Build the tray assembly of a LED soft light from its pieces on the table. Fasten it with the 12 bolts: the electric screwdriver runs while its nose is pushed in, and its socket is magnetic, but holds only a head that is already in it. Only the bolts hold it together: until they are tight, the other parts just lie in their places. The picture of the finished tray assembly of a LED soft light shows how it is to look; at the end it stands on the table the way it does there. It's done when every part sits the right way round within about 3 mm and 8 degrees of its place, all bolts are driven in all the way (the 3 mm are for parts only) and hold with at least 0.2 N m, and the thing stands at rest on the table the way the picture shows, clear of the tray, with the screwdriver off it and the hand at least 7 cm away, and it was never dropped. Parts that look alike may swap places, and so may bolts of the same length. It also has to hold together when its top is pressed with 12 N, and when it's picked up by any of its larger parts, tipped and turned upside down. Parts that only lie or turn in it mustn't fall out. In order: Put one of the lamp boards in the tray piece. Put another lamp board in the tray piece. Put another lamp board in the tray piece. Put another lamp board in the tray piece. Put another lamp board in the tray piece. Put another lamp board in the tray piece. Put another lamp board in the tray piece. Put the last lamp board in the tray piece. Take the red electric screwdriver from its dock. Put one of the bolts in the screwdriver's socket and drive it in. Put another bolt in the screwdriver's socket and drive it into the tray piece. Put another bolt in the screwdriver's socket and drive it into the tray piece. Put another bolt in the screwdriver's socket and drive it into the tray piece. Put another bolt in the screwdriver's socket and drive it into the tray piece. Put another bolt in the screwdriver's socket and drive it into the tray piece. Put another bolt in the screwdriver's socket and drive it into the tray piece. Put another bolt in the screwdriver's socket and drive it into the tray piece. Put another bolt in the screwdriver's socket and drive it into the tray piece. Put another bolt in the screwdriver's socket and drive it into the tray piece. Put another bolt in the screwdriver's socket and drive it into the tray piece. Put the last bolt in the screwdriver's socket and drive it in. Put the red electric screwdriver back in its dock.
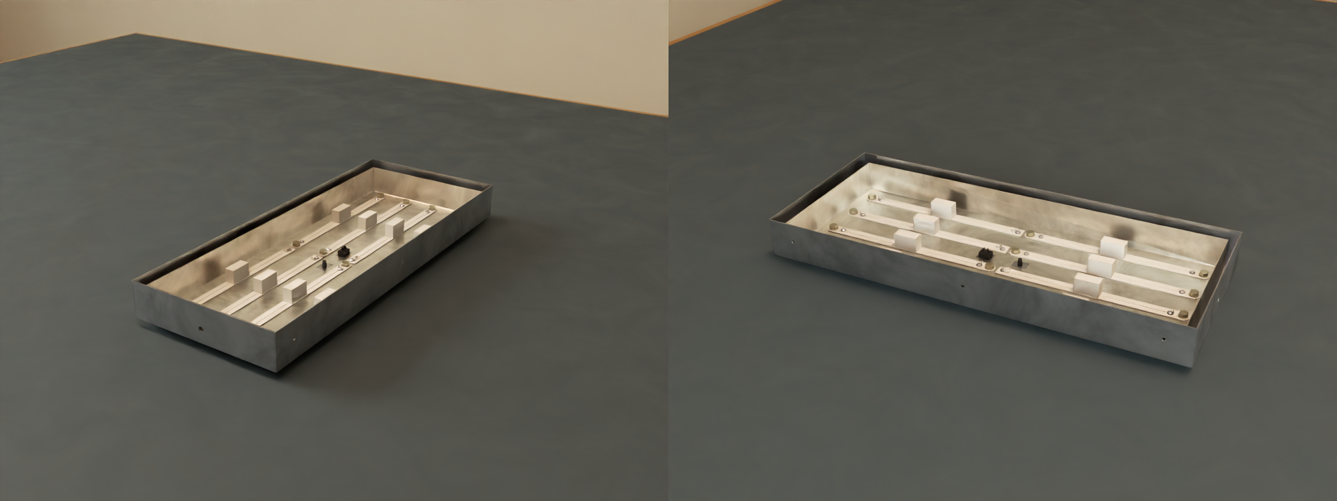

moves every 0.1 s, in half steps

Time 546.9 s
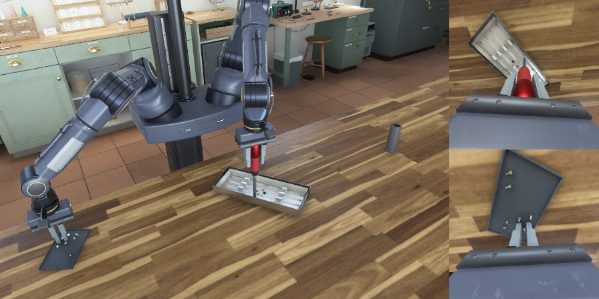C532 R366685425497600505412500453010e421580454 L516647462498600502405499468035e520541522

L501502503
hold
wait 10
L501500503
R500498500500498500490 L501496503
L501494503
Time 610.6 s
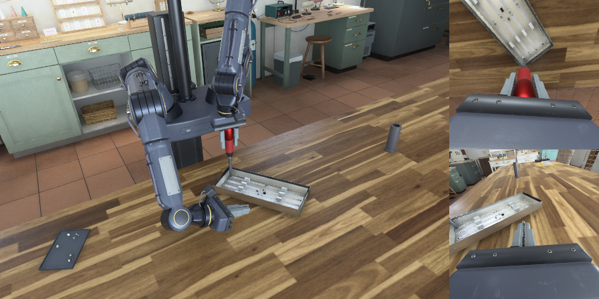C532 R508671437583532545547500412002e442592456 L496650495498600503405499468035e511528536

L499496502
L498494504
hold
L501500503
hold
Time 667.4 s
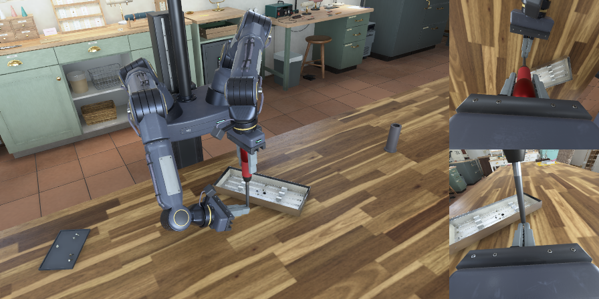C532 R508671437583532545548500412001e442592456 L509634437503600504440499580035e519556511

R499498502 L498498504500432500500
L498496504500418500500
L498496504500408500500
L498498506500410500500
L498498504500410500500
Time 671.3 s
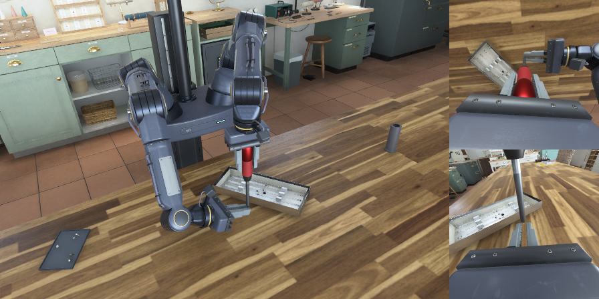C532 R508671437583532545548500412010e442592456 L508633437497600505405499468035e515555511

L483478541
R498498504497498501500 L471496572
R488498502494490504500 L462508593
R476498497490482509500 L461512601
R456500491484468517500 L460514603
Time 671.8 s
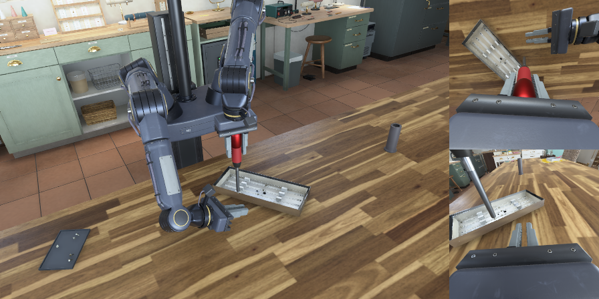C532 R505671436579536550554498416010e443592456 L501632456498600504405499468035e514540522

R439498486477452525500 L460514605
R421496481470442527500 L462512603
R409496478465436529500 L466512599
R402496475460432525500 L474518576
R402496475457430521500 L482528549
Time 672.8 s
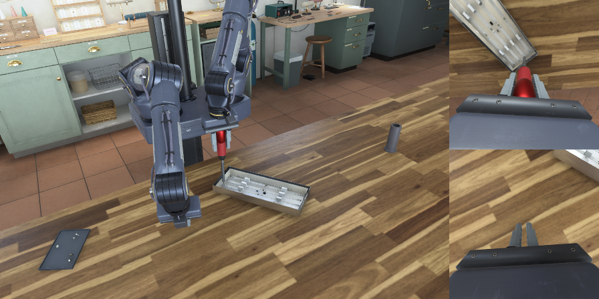C532 R459671422496592538598496518010e454573465 L489645484497600505405499468035e511531531

R409500474456428486500 L499504502
R408502471461428484500
R402504471466424482500
R401502477477424482500e408466488
R401500483484424485500
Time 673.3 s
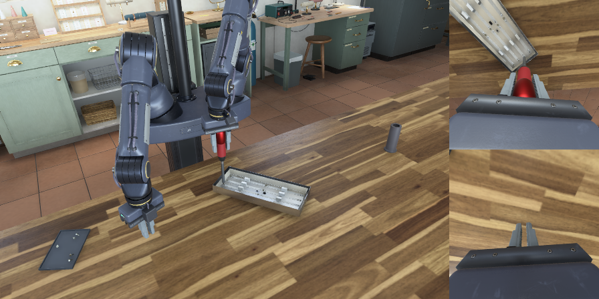C532 R433672414499600503563498577010e438556466 L489646484497600505405499468035e510531531

R401498488489424489500
R401498488493424491500
R400502485498424495500
R395504481499424497500
R398506480500424500500
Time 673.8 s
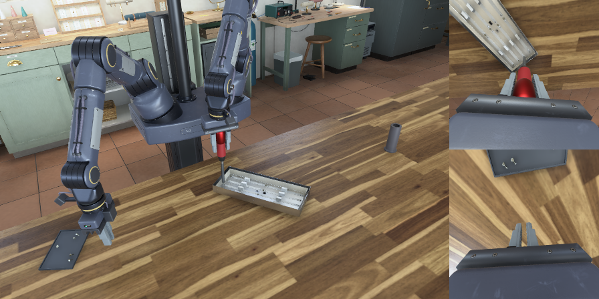C532 R406673409506600501498500600010e410557463 L489646484497600505405499468035e510532531

R401504483499426502500
R404504482500428500500
R408504482498432499500
R425512487498446499500
R449520492500462500500
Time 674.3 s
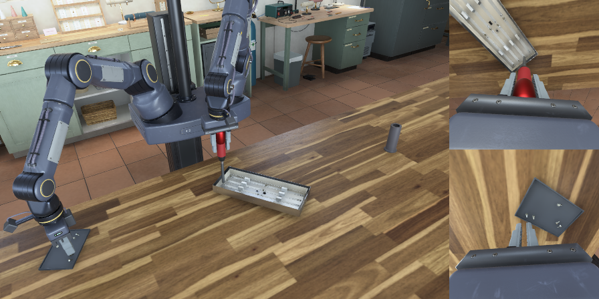C532 R382675404505600504440500580010e392567462 L489646484498600505405499468035e511532531

R474528496499478502500
R494530498
R500520500e506518491
hold
hold
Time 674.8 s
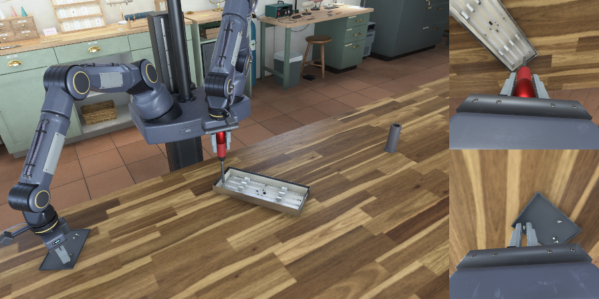C532 R378681402504600504432500573010e391572460 L489646484497600505405499468035e511531531

hold
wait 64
R500500504
R500508504
R500514504500502500500 L501498503
R499514502 L501500503
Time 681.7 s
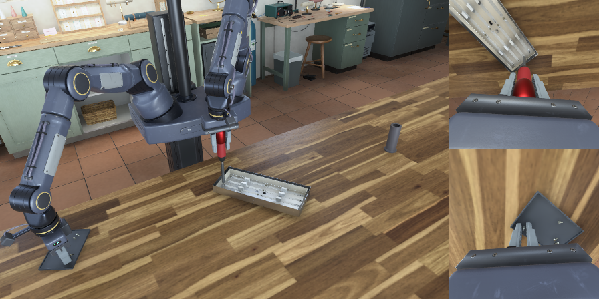C532 R378683403504600504433500574010e391574460 L489646484497600505405499468035e511531531

R499510502 L501500503
R501508503 L501502503
R501504503
R501502503 L501502503
hold
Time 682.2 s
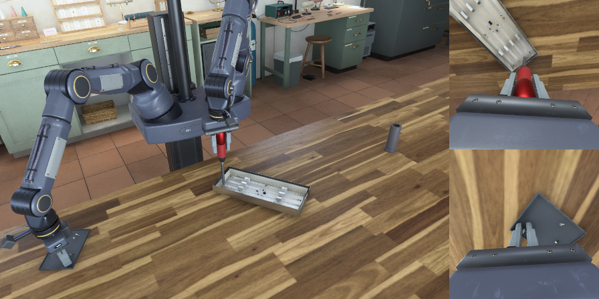C532 R378685403504600504433500574010e391575459 L489647484497600505405499468035e510532530

L501502503
hold
hold
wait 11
R501500503 L501498503
R501498503500500500491 L501496503
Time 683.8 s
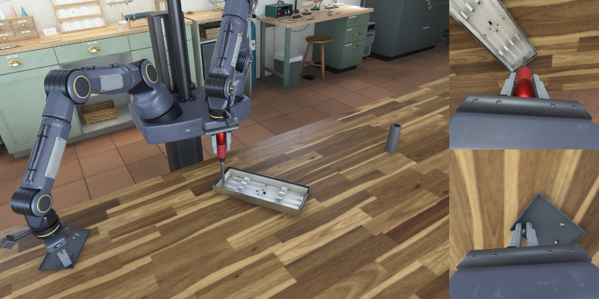C532 R378685403504600504433500574009e391575459 L489647484497600505405499468035e510532530

L504494502
hold
hold
hold
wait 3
L501500503
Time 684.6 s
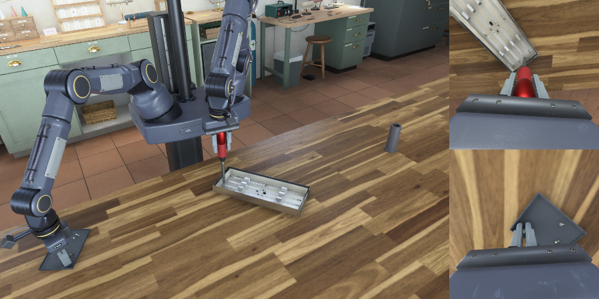C532 R378685403504600504433500574006e391575459 L490647484497600505405499468035e511532531

hold
L501500503
L501500503
L499500502
hold
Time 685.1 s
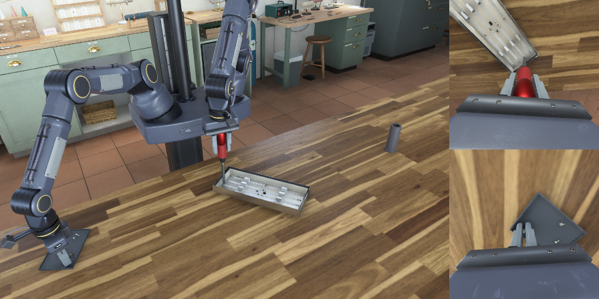C532 R378685403504600504433500574006e391575459 L489647484498600505405499468035e511532530

hold
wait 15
R501496503 L501498503
R499484502
R496474505 L501500503
R479478520
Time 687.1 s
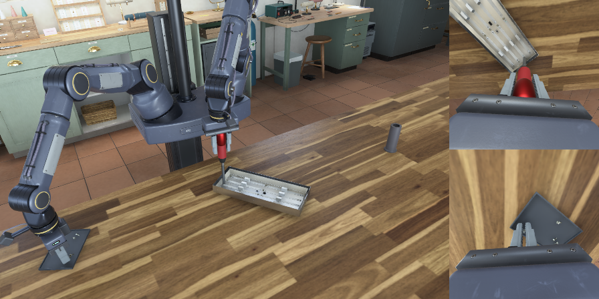C532 R377682403504600504433500574006e390573460 L489648483497600505405499469035e510532530

R464490535 L503500503
R464504535 L501502503
R477512525 L501502503
R490514513 L501500503
R497512507500500500514
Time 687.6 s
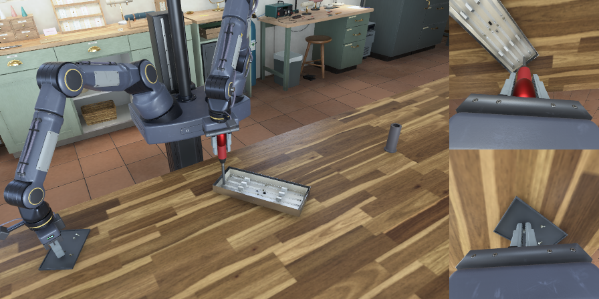C532 R371684409505600504433500574006e386571462 L490648484497600505405499468035e511532530

R501504503500500500504
hold
hold
hold
hold
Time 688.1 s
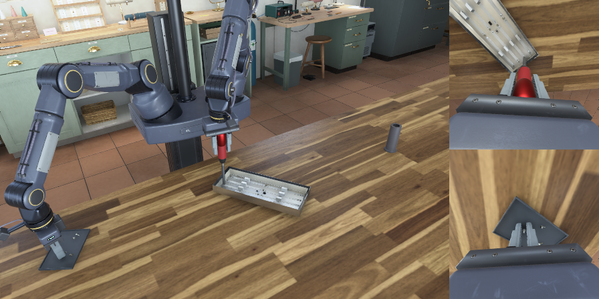C532 R371684409505600504433500574010e386572462 L490648484497600505405499468035e511532530

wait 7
R501490503
R502482505500500500503
R507480509500500500503
R514486514500500500503
R517490518500500500503
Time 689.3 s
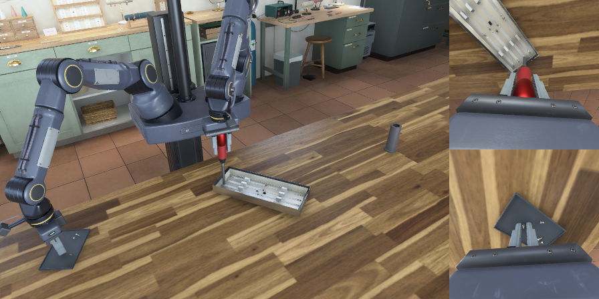C532 R372681411505600505433500574013e386568463 L490648484497600505405499468035e511532530

R516492515500500500495
hold
R503498503
R501498503
hold
hold
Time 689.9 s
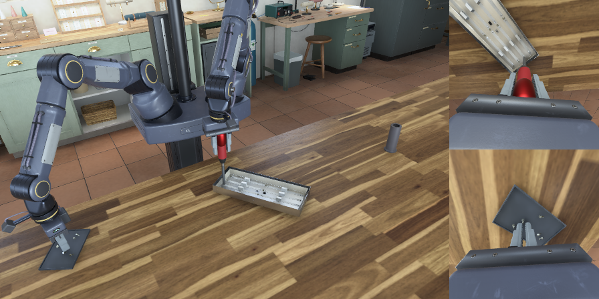C532 R374681413505600505433500574006e387566464 L490648484497600505405499468035e511532530

hold
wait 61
R502502501500508500500 L501504503
R504506502500518500500 L502508501
R506508502498522499500 L502510501
R507510503498520499500 L502510501
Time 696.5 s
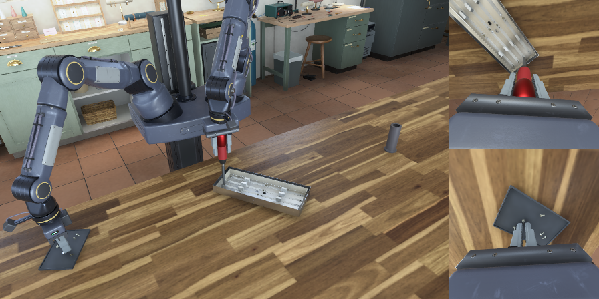C532 R375682412505600504441500581006e387567463 L490649483497600505405499469035e511533529

R505512504500514500500 L502510501
R501510503
R499508502
hold
R501500503 L501508503
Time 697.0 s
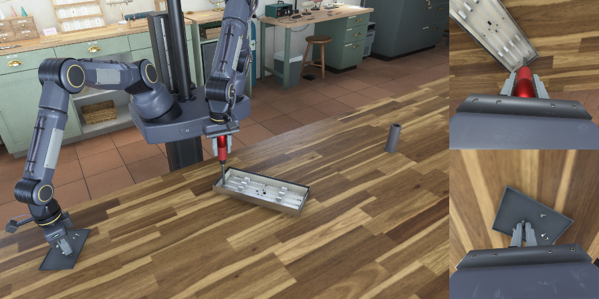C532 R375685413506600503446500584006e388569462 L490649483497600505405499468035e511533529

hold
hold
hold
L499508502
hold
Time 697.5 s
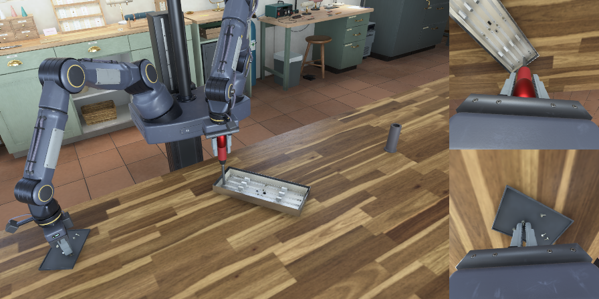C532 R375685413505600503446500584006e388569462 L489649483498600505405499468035e510533529

hold
hold
L501508503
hold
hold
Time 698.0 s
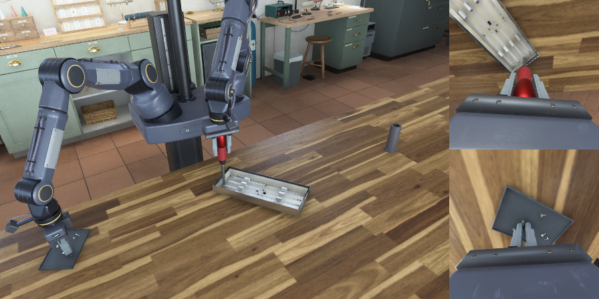C532 R375685413506600503446500584006e388569462 L489650483498600505405499468035e510533528

hold
hold
L501508503
hold
hold
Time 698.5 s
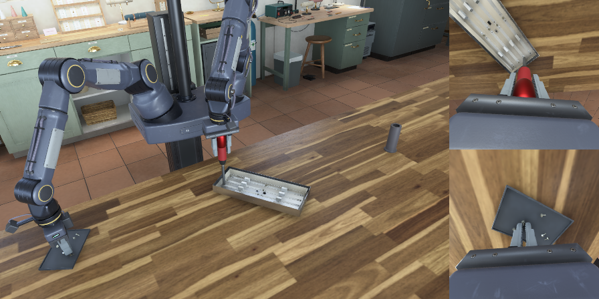C532 R375685413506600503446500584006e388569462 L489650483498600505405499468035e510533528

L498508504
hold
hold
L501508503
hold
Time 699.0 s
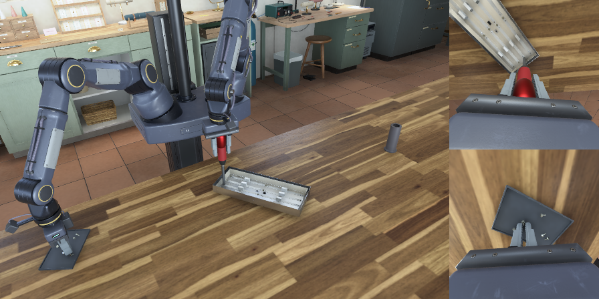C532 R375685413506600503446500584006e388569462 L489650484498600505405499468035e510533528

hold
L499508502
hold
hold
L501508503
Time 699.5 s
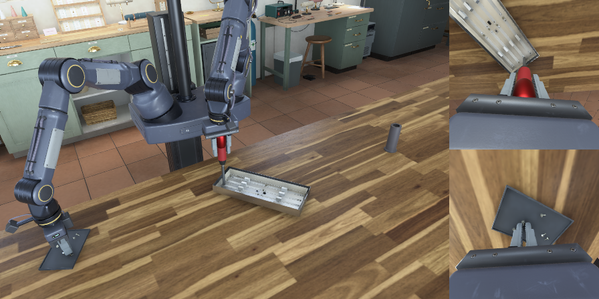C532 R375685413506600503446500584006e388569462 L489650483498600505405500468035e510533528

hold
hold
hold
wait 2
L501506503
L501500503
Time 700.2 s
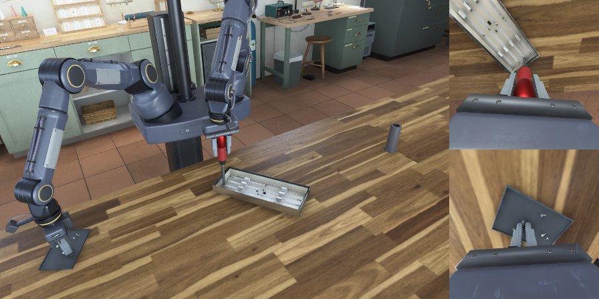C532 R375685413506600503446500584006e388569462 L489650484498600505405499468035e510533528

L501494503
L498494504
hold
hold
hold
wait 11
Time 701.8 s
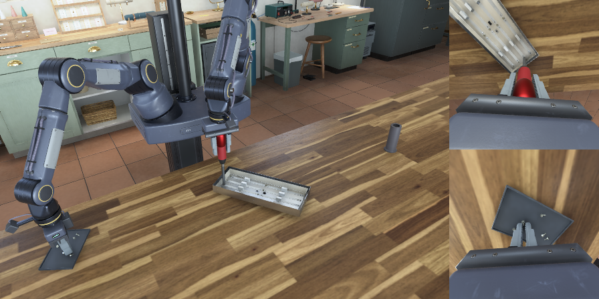C532 R375685413505600503446500584006e388568462 L489649484498600505405500468035e510533529

R502500501
R500500500500500500494
hold
hold
hold
hold
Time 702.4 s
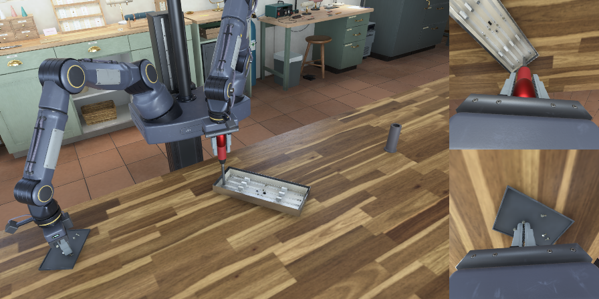C532 R375685412506600504446500584002e388569462 L489649484498600505405500468035e510533529

R501500503
hold
hold
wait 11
R501486503e509494499
R502468501500502500500
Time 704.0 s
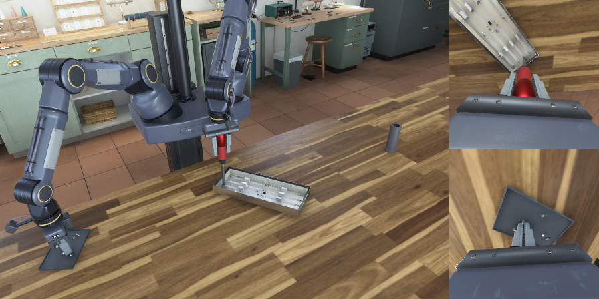C532 R375684412505600504446500584002e388568462 L489649484498600505405500468035e510533529

R526460504500518500500
R560470511500540500500
R587480514500556500500
R602486515500566500500
R607488513502570501500 L507500503498500506500
